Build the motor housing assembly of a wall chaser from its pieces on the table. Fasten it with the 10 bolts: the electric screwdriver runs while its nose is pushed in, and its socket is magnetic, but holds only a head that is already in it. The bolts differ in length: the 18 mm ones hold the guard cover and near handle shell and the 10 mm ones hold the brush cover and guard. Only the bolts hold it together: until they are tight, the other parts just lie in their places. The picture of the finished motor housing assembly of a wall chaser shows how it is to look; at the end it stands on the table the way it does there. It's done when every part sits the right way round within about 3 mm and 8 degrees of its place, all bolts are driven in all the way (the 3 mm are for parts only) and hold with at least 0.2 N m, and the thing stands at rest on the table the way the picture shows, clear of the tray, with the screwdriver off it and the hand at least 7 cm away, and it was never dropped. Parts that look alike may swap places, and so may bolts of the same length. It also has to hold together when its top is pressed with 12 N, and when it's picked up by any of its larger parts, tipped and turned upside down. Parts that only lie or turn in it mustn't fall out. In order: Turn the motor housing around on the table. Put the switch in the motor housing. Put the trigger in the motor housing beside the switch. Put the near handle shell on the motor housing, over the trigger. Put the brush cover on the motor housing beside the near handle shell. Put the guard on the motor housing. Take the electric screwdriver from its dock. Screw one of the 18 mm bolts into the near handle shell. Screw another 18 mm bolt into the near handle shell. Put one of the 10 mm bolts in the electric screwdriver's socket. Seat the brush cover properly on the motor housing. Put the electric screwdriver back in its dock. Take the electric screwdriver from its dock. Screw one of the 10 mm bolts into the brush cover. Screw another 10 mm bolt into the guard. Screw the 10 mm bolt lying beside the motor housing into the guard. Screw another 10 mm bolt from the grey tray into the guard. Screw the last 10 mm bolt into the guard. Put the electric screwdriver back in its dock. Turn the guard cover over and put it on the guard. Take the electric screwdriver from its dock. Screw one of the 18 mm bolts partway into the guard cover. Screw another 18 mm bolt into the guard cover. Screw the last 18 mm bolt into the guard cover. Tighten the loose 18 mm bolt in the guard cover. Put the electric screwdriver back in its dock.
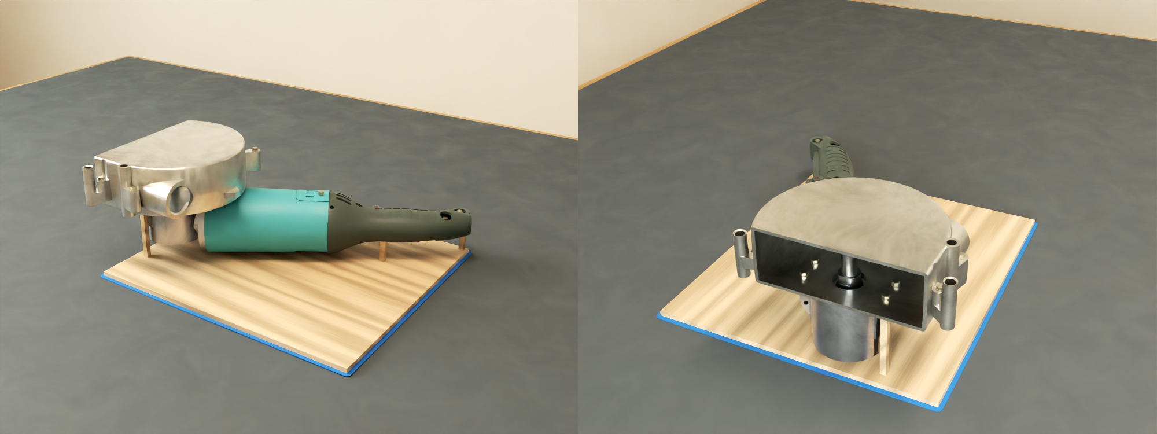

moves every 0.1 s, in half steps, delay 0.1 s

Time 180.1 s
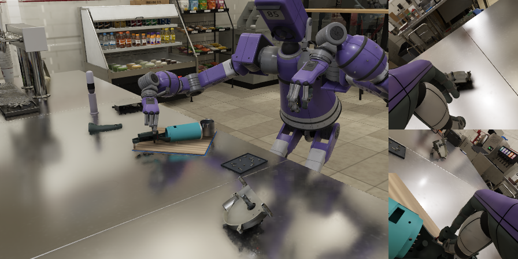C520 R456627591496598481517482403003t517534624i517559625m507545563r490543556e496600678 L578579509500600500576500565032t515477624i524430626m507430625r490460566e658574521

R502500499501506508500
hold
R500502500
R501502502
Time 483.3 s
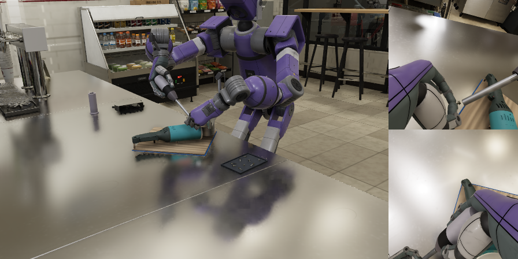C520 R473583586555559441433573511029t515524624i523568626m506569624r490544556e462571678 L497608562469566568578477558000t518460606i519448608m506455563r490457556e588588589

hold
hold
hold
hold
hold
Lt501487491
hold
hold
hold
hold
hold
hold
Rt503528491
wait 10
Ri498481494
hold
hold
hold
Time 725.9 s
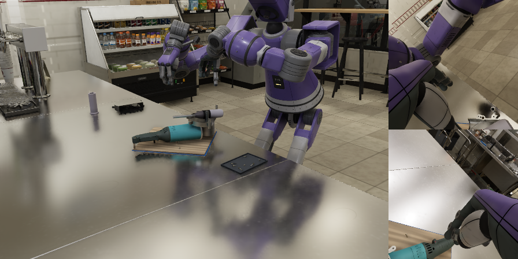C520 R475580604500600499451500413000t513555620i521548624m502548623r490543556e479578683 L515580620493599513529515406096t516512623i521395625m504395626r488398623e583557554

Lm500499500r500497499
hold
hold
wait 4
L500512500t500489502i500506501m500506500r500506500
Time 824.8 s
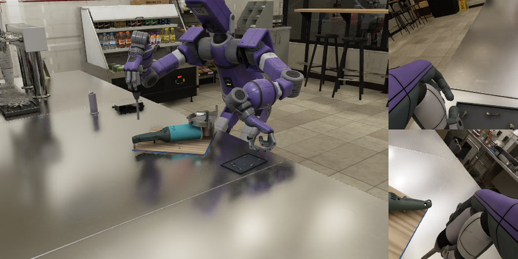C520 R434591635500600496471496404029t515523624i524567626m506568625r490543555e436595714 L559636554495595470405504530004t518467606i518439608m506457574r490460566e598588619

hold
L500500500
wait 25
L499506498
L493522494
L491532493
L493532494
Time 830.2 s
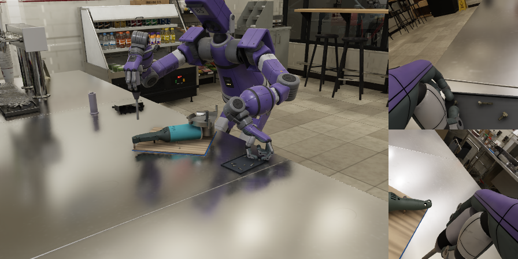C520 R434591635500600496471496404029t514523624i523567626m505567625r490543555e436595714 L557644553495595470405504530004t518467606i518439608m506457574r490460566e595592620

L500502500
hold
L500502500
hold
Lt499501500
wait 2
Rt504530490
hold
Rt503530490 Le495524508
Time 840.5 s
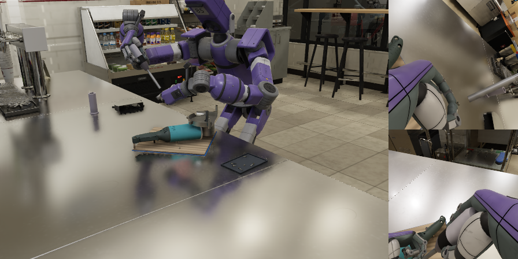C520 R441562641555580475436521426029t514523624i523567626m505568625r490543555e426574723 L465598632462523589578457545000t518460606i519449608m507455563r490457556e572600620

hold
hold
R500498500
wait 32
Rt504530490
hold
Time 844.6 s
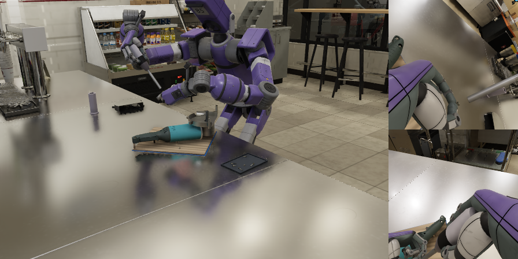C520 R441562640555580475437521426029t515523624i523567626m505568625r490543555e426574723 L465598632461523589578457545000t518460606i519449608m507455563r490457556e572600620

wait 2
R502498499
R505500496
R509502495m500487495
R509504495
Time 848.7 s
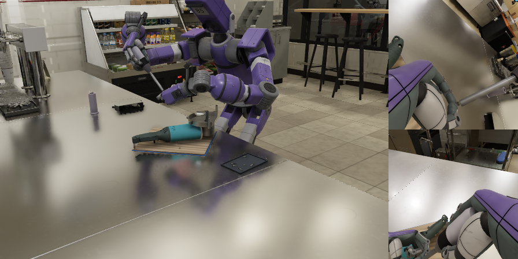C520 R443564639555580475437521426029t514523624i523567626m506568625r490543555e427575722 L465598632461523589578457545000t518460606i519449608m507455563r490457556e572600620

Rt504530490
hold
hold
hold
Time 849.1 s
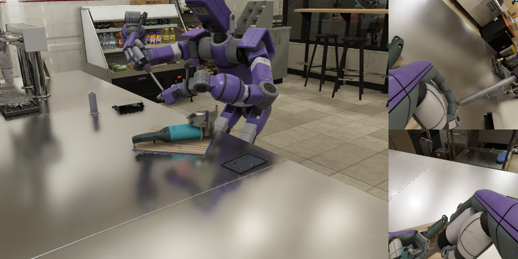C520 R443564639555580475437521426030t515523624i523567626m506568625r490543555e427575722 L465598632461523589578457545000t518460606i519449608m507455563r490457556e572600620

hold
hold
hold
Ri499484495
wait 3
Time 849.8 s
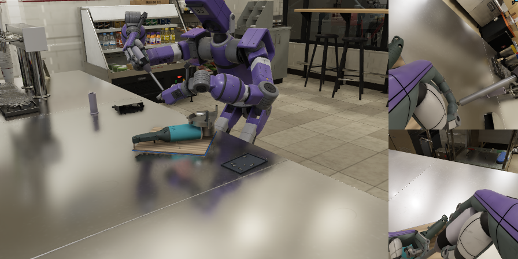C520 R443564639555580475437521426029t515523624i525567626m507568625r490543555e427575722 L465598632461523589578457545000t518460606i519449608m507455563r490457556e572600620

hold
R498498501
Rt504530490
hold
R500500500
hold
R500502500
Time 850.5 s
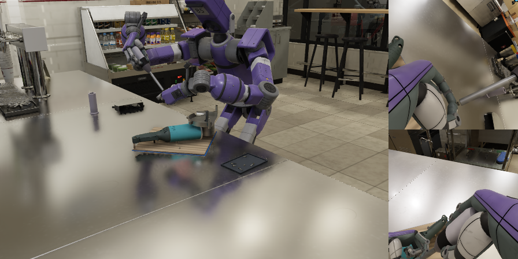C520 R443564639555580475437521426029t515523624i525567626m507568625r490543555e427575722 L465598632461523589578457545000t518460606i519449608m507455563r490457556e572600620

R502502499
R504504499t504530490
R506506498
R506508498
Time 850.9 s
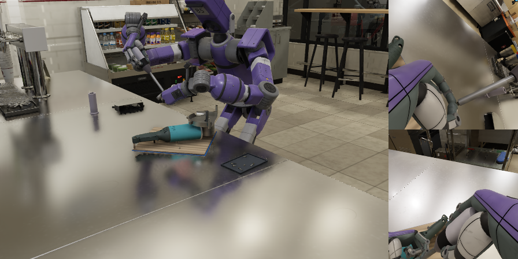C520 R443565639555580475436521426029t515523624i525567626m507568625r490543555e427576722 L465598632461523589578457545000t518460606i519449608m507455563r490457556e572600620

R508508497
R508508497
R508508497
R508510497i497484495
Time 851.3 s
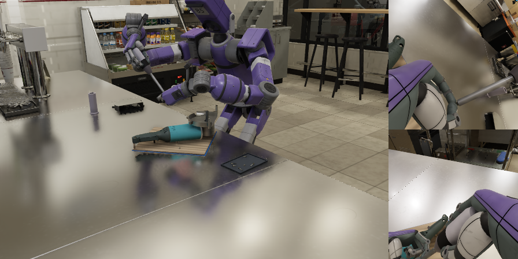C520 R444566638555580475436520426029t515523624i525567626m507568625r490543555e427576722 L465599632461523589578456545000t517460606i519448608m507455563r490457556e572600620

R508510497t505530490
R508508499
R508508499
hold
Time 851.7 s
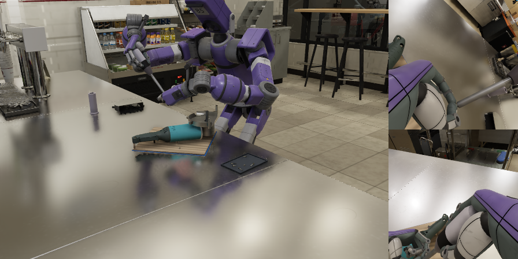C520 R444567638555580475436520426029t516523624i525567626m507568625r490543555e427577722 L465599632461523589578456545000t517460606i519448608m507455563r490457556e573600620

Rm499487495 Lt504488493
Rt503530490
hold
R506504498
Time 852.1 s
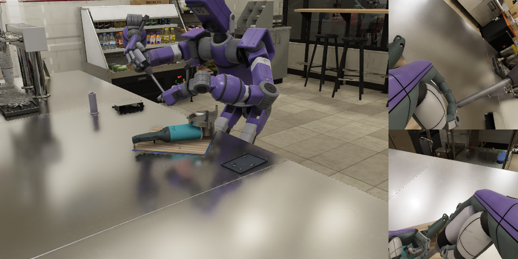C520 R444567638555580475436520426029t516523624i525567626m506567625r490543555e427577722 L465599632461523589578456545000t517460606i519448608m507455563r490457556e573600620

R504500499
R502498499
R500498500
hold
hold
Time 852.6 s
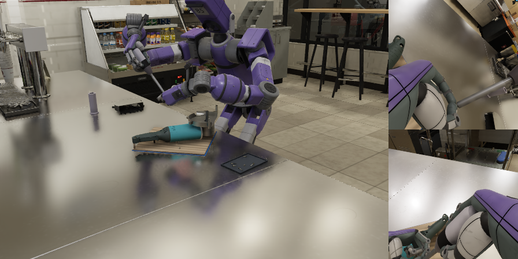C520 R444566638555580475436521426029t516523624i525567626m506568625r490543555e427576722 L465599632461523589578457545000t517460606i519448608m507455563r490457556e572600620

R502502499
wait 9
Ri497483494
Rt503529490
R504502499
hold
Rt503530490
hold
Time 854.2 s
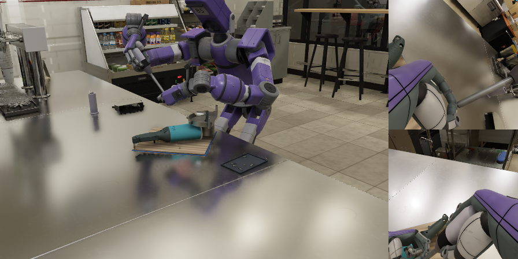C520 R444566638555580475436521426029t516523624i524567625m506567625r490543555e427576722 L465599632461523589578457545000t517460606i519448608m507455563r490457556e572600620

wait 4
R502502499
R499496503
R493488505
R488478507
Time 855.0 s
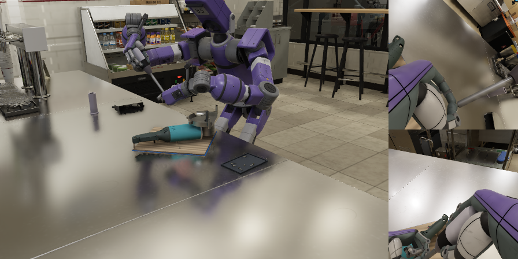C520 R443565639555580475437521425029t515523624i524567625m506568625r490543555e427576722 L465598632461523589578457545000t518460606i519448608m507455563r490457556e572600620

R484472508
R489478504 Li502510493
L500502500
hold
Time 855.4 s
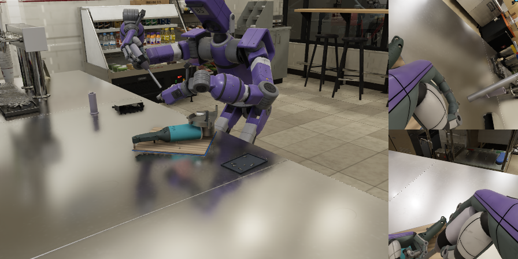C520 R441561640555580475437521426029t515523624i524567625m506568625r490543555e426573722 L465598632461523589578457545000t519460606i519449608m507455563r490457556e572600620

hold
hold
Rt503530490
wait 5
Lt501488492
hold
hold
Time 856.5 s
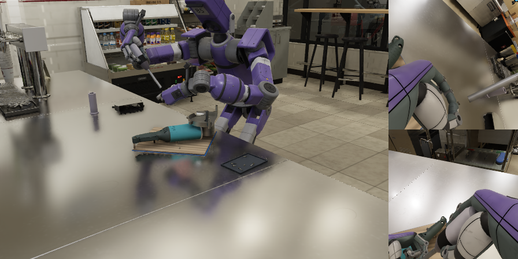C520 R441561639555580475437521426029t515523624i524567625m506568625r490543555e426573721 L465598632461523589578457545000t519460606i520449608m507455563r490457556e572600620

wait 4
Rt502530490
hold
hold
hold
Rt504529490
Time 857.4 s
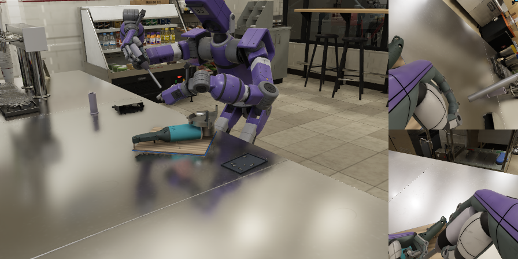C520 R441561639555580475437521426029t514523624i524567625m506568625r490543555e426573721 L465598632461523589578457545000t519460606i520449608m507455563r490457556e572600620

hold
hold
hold
hold
hold
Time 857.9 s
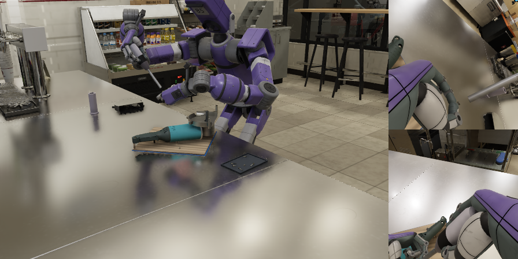C520 R441561639555580475437521426029t514523624i524567625m506568625r490543555e426573721 L465598632461523589578457545000t519460606i520449608m507455563r490457556e572600620

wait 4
Rt505530490
hold
hold
Rt503530490
hold
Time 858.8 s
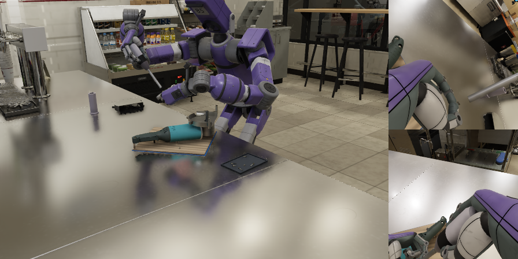C520 R441561639555580475437521426029t516523624i524567625m506568625r490543555e426573721 L465598632461523589578457545000t519460606i520449608m507455563r490457556e572600620

hold
hold
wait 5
Lt500488492
hold
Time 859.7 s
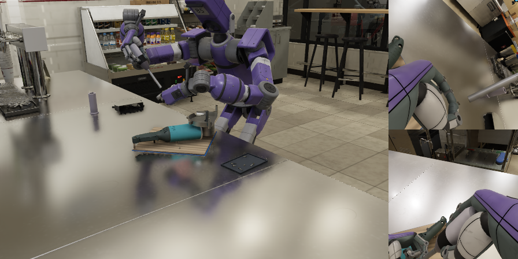C520 R441561639555580475437521426029t515523624i524567625m506568625r490543555e426573721 L465598632461523589578457545000t519460606i520449608m507455563r490457556e572600620

Li502510494
hold
hold
hold
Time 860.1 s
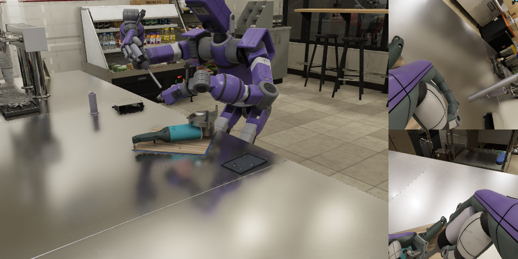C520 R441561639555580475437521426029t515523624i524567625m506568625r490543555e426573721 L465598632461523589578457545000t519460606i519449608m507455563r490457556e572600620

hold
hold
hold
hold
hold
hold
Ri497483494 Lt501488491
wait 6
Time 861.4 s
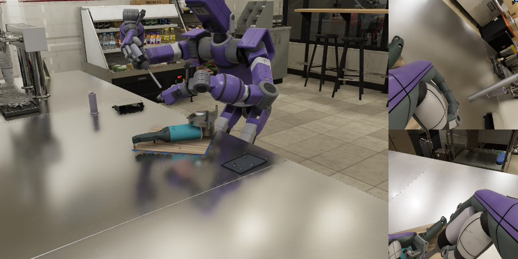C520 R441561639555580475437521426029t515523624i524567625m506568625r490543555e426573721 L465598632461523589578457545000t519460606i519449608m507455563r490457556e572600620

hold
hold
hold
hold
hold
hold
hold
hold
hold
hold
hold
Lt500488491
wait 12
Rt502529490
hold
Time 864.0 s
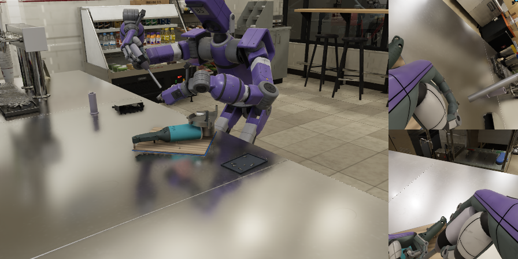C520 R441561639555580475437521426029t515523624i524567625m506568625r490543555e426573721 L465598632461523589578457545000t518460606i519449608m507455563r490457556e572600620

hold
Rt504529491
hold
hold
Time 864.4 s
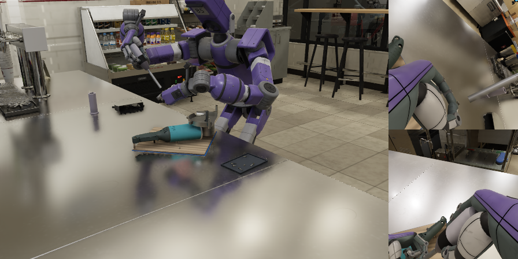C520 R441561639555580475437521426029t514523624i524567625m506568625r490543555e426573721 L465598632461523589578457545000t518460606i519449608m507455563r490457556e572600620

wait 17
R500500500
R501504497
R503508497
R506508498
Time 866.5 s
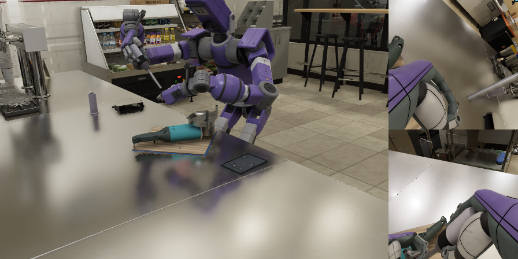C520 R441562639555580475437521426029t515523624i524567625m506568625r490543555e427574721 L465598632461523589578457545000t518460606i519449608m507455563r490457556e572600620

R504506499
R504504499 L500498500
R502502499
R502500499
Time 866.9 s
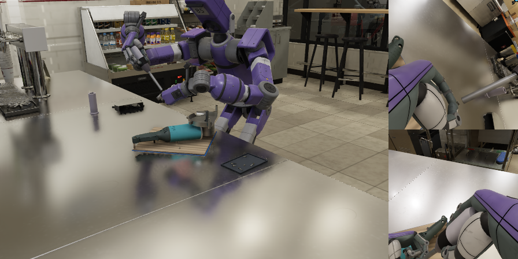C520 R442564639555580475437521425029t515523624i524567625m506568625r490543555e427575721 L465598632461523589578457545000t518460606i519449608m507455563r490457556e572600620

R500500500
hold
hold
hold
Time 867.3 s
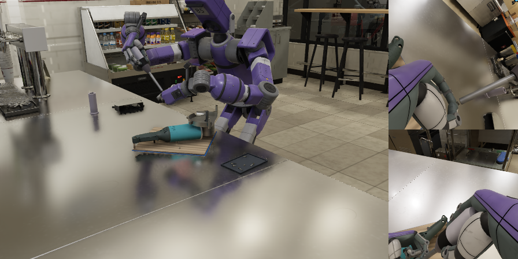C520 R442564639555580475437521426029t515523624i524567625m506568625r490543555e427575721 L465598632461523589578457545000t518460606i519449608m507455563r490457556e572600620

hold
Lt499487491
Rt505530491
hold
Lt501488491
Rt503530490
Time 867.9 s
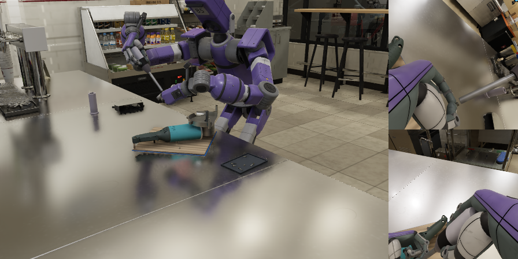C520 R442564639555580475437521426029t516523624i524567625m506567625r490543555e427575721 L465598632461523589578457545000t516460606i519448608m507455563r490457556e572600620

hold
hold
Lt503489494i502511493
hold
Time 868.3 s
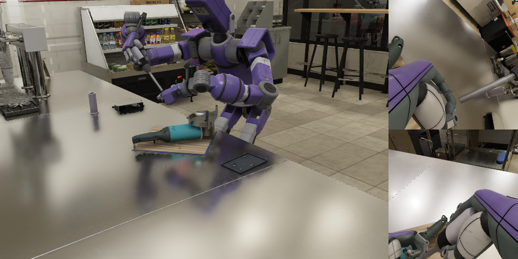C520 R442564639555580475437521426029t516523625i524567625m506567625r490543555e427575721 L465598632461523589578457545000t516458605i519450607m507455563r490457556e572600620

hold
Lt503489494i502510493
hold
Li502509493
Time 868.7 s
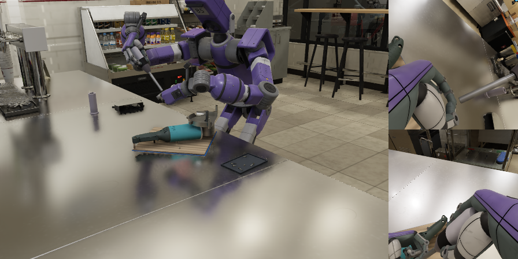C520 R442564639555580475437521426029t516523625i524567625m506567625r490543555e427575721 L465598632461523589578457545000t516458605i520450607m507455563r490457556e572600620

Rt502530490 Lt503490494
Lr500500501
Li502510493
hold
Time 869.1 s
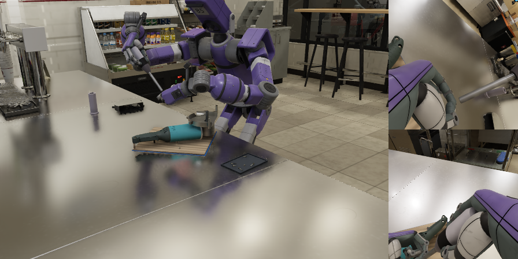C520 R442564639555580475437521426029t515523624i524567625m506568625r490543555e427575721 L465598632461523589578457545000t516458605i519450607m507455563r490457556e572600620

hold
hold
Li502509494
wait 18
Rt504530490
hold
hold
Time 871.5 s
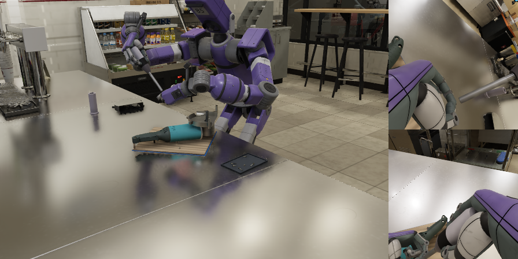C520 R442564639555580475437521426029t515523624i524567625m506568625r490543555e427575721 L465598632461523589578457545000t516458605i519450607m507455563r490457557e572600620

Rt503530490
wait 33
Rt502530490
hold
Ri498484495
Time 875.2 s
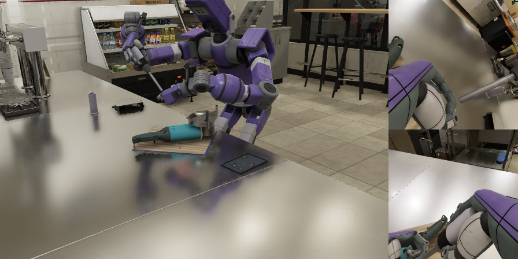C520 R442564639555580475437521426029t515523624i524567625m506568625r490543555e427575721 L465598632461523589578457545000t516458605i519450607m507455563r490457557e572600620

Rt503530490
hold
hold
Rt504530490
hold
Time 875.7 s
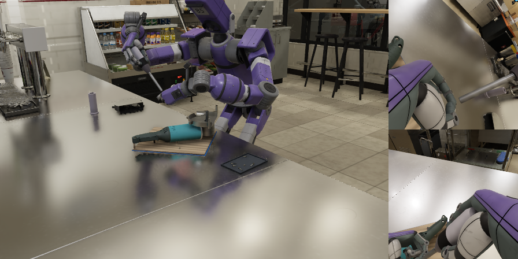C520 R442564639555580475437521426029t514523624i524567625m506568625r490543555e427575721 L465598632461523589578457545000t516458605i519450607m507455563r490457557e572600620

hold
hold
R500496500
R499490503
R498486505
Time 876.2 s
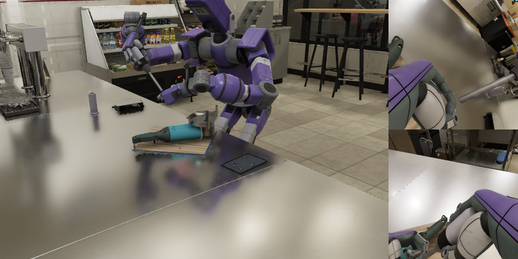C520 R442564639555580475437521426029t515523624i524567625m506568625r490543555e427575721 L465598632461523589578457545000t516458605i519450607m507455563r490457557e572600620

hold
hold
R500502500
R502504499
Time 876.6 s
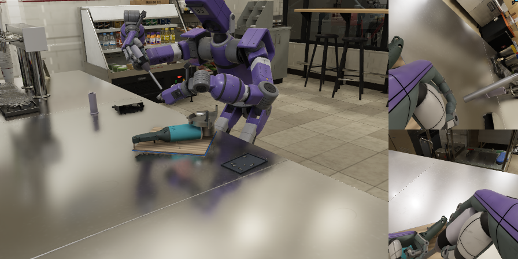C520 R442563639555580475437521426029t515523624i524567625m506568625r490543555e427574721 L465598632461523589578457545000t516458605i519450607m507455563r490457557e572600620

R504502499
R504502499
R504504499
R504506501
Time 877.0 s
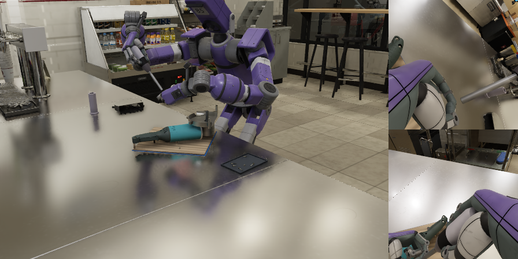C520 R443564639555580475437521425029t515523624i524567625m506568625r490543555e427575721 L465598632461523589578457545000t516458605i519450607m507455563r490457557e572600620

R508510499
R509514497
R508512497
R506508498 L501498502i502509493
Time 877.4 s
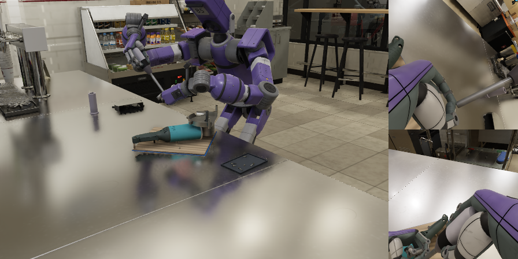C520 R444566638555580475436520426029t515523624i524567625m506568625r490543555e427576722 L465598632461523589578457545000t516458605i519450607m507455563r490457557e572600620

R504506499i497483495
R506506498 Li502510493
R506506498 Lt503489494
R506506498 Lr500500499
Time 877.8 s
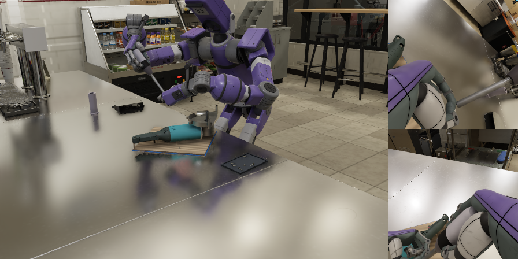C520 R444567638555580475436521426029t515523624i523567626m506568625r490543555e427577722 L465599632461523589578456545000t516458605i520450607m507455563r490457557e572600620

hold
Lt503492496i501508495
R504506499 Li502509494m500500501r500500501
Lt503494497i501506496m500500502
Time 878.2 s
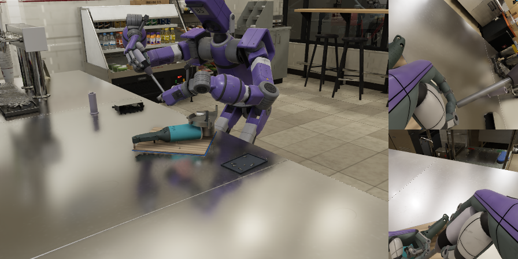C520 R444567638555580475436521426029t515523624i523567626m506568625r490543555e427577722 L465599632461523589578456545000t516458605i520450608m507455563r490457556e573600620

R502502499 Lt502495498i500505497r500500502
R500498500 Lt502495497i501507496m500500502r500501502
R501496502 Lt502495498i501505497m500501502r500501502
R501496502 Lt502496498
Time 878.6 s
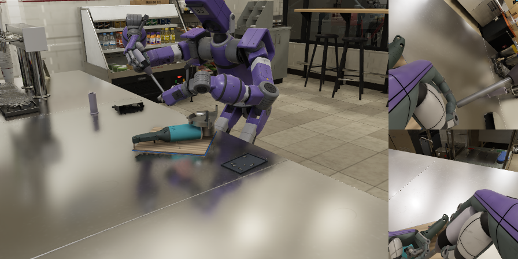C520 R444567638555580475436521426029t515523624i523567626m506568625r490543555e427577722 L465599632461523589578456545000t516458606i520450608m507455565r490458558e573600620

Li500504497m500500502r500500501
Lt503495497i501505496m500500501
R502500499 Lt503494497i501506496
Lt503492496i501507495
Li502508495m500500499r500500499
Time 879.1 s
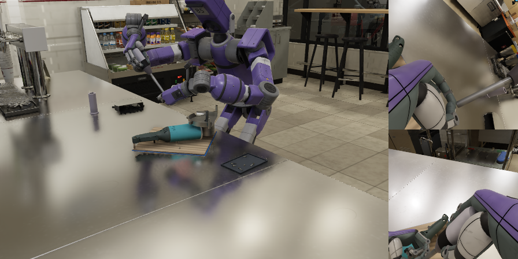C520 R444566638555580475436521426029t515523624i523567626m506568625r490543555e427577721 L465599632461523589578457545000t516458606i519450608m507456567r490458559e572600620

Lt503491495i502509494m500500498
hold
Lr500499499
Lt503490494m500499499
Li502510493m500499499r500500499
Lr500500499
Lm500500499
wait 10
R500498500
R494490502t503530490
